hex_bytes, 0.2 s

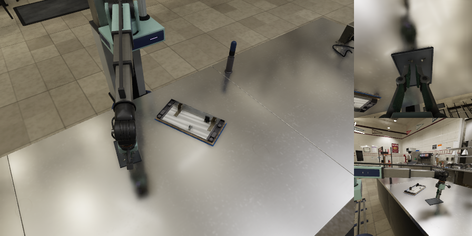R -211 847 555, -12 97 22, -96 -7 -26, 11. Base. Camera 1647, -1 74 67, 100 1 0

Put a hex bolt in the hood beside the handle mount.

80880E7FCA577A9AA7E2A800800800
